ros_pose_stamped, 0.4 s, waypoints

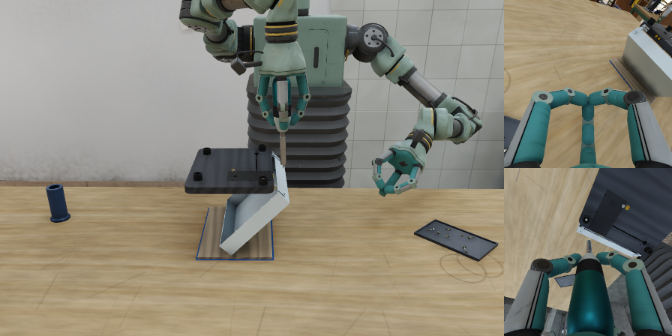R 607 -60 295, -2 5 -100, -100 6 3, 23, tips 0 -19 146, 19 12 146, -14 8 146. L 525 170 105, 61 -62 -49, -13 -69 71, 2, tips 0 9 133, 8 -5 132, -8 -5 132. Base. Camera 1416 -90 515, -93 -4 -37, -4 100 -1
right_pose: {position: {x: 0.6069, y: -0.0599, z: 0.2947}, orientation: {x: -0.687, y: 0.726, z: 0.026, w: 0.008}}
right_gripper: {position: 0.0226}
right_thumb: {thumb_x: 0.0000, thumb_y: -0.0192, thumb_z: 0.1458}
right_index: {index_x: 0.0193, index_y: 0.0116, index_z: 0.1464}
right_middle: {middle_x: -0.0143, middle_y: 0.0079, middle_z: 0.1462}
left_pose: {position: {x: 0.5253, y: 0.1699, z: 0.1054}, orientation: {x: 0.861, y: 0.071, z: 0.325, w: 0.386}}
left_gripper: {position: 0.0024}
left_thumb: {thumb_x: 0.0000, thumb_y: 0.0094, thumb_z: 0.1328}
left_index: {index_x: 0.0078, index_y: -0.0046, index_z: 0.1324}
left_middle: {middle_x: -0.0079, middle_y: -0.0045, middle_z: 0.1321}
base: {forward: 0.0000, left: 0.0000, turn_left: 0.000}

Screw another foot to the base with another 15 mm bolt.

right_pose: {position: {x: 0.6163, y: -0.0820, z: 0.2906}, orientation: {x: -0.665, y: 0.747, z: 0.011, w: 0.002}}
right_gripper: {position: 0.0077}
right_thumb: {thumb_x: 0.0000, thumb_y: 0.0061, thumb_z: 0.1306}
right_index: {index_x: -0.0136, index_y: -0.0085, index_z: 0.1214}
right_middle: {middle_x: 0.0157, middle_y: -0.0092, middle_z: 0.1232}
left_pose: {position: {x: 0.5242, y: 0.2095, z: 0.0929}, orientation: {x: 0.900, y: 0.184, z: 0.219, w: 0.330}}
left_gripper: {position: 0.0060}
left_thumb: {thumb_x: 0.0000, thumb_y: 0.0099, thumb_z: 0.1331}
left_index: {index_x: 0.0101, index_y: -0.0060, index_z: 0.1321}
left_middle: {middle_x: -0.0093, middle_y: -0.0057, middle_z: 0.1323}
base: {forward: 0.0000, left: -0.0001, turn_left: 0.000}
